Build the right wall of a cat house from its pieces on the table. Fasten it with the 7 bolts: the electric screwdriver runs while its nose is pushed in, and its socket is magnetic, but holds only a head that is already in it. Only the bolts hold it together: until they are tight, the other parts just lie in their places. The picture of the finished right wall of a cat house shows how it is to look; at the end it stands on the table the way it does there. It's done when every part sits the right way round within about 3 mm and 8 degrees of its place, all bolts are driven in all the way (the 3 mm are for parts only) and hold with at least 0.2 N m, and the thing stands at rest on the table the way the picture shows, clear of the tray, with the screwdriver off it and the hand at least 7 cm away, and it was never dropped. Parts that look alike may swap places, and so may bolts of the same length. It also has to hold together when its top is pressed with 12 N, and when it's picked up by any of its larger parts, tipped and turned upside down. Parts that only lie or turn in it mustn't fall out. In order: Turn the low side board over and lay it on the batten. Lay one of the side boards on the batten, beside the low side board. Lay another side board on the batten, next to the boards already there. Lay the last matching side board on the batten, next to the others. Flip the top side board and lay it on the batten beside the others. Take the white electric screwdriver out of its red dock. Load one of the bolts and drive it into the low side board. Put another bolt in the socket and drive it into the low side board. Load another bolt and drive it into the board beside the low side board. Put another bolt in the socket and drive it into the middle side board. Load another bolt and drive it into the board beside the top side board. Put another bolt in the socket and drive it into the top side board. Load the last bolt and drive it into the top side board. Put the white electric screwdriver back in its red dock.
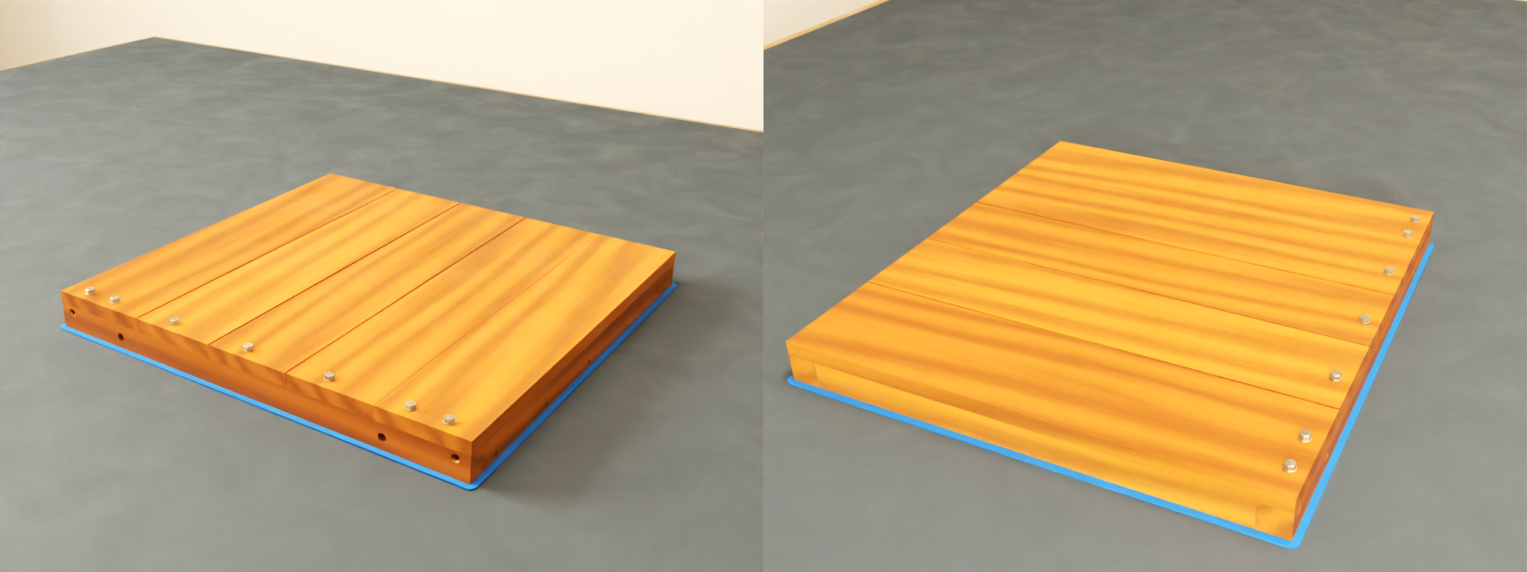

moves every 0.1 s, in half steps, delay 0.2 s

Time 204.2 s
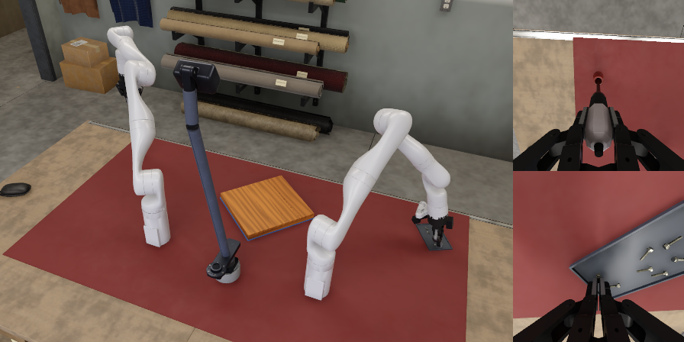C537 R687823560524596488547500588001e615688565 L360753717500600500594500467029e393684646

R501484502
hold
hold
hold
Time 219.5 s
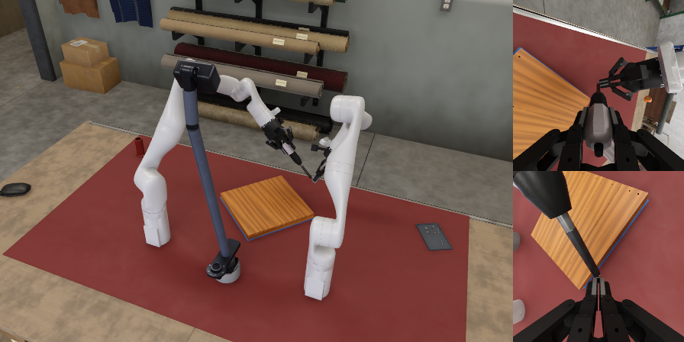C537 R570797629451586484541539582001e581685583 L541767641562574474570433477029e450668607

R499496496
R499496496502498499500
R499498498511492500500
R498500501520484501500
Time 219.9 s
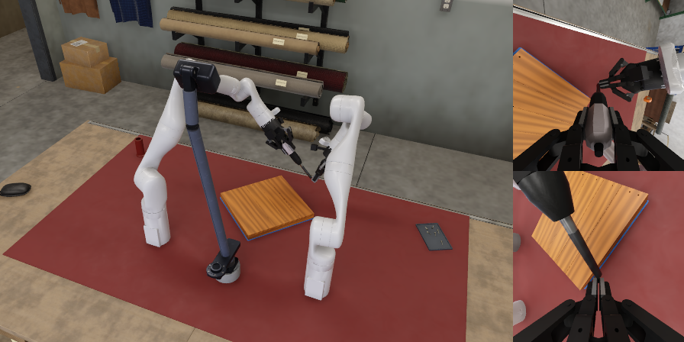C537 R569796628452586484542539582001e580684582 L541767641562574474570433477029e450668607

R501500502524480502500
R501500504526478501500
R501500504525480499500
R500498504522482501500
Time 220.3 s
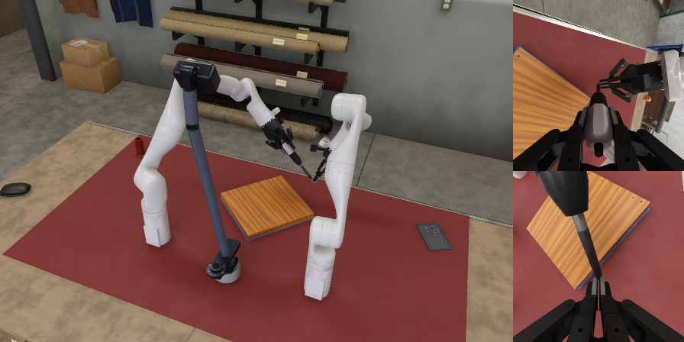C537 R569797629453588491532527591001e582680577 L541767641562573473570432477029e450668608

R501496504513490500500
R499498503504496500500
hold
hold
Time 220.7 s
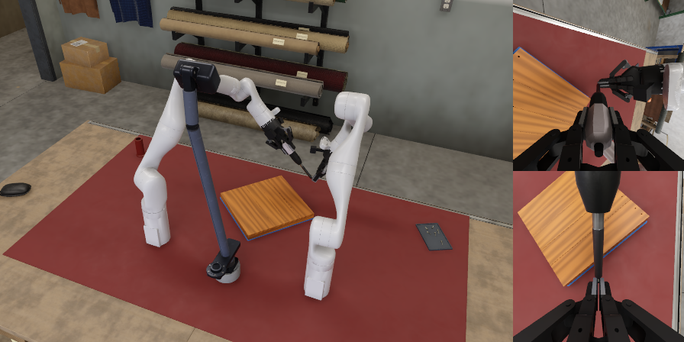C537 R569796629454589497522515596002e583678574 L541767641562573473570432477029e450668608

R498498501
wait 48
R498500501501500502514
R498500501501500502506
hold
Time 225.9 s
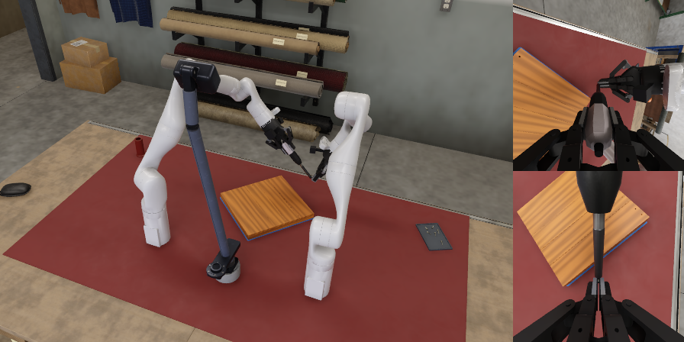C537 R569797630454589497522515597002e582678574 L540767641562574474570433477029e449668607

hold
hold
R506498498 L499496503
R508492499 L497496503
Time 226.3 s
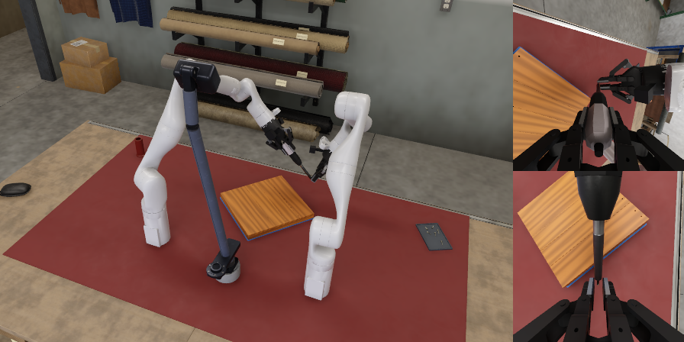C537 R569796630453588497521515597012e583678574 L541767640562574474570433477029e450668607

R520488497499502498500 L492498512501500504500
R529488491499502496500 L483500523506500511500
R545492483497504492500 L472504540511498517500
R558494479497506491500 L458508554514498527500
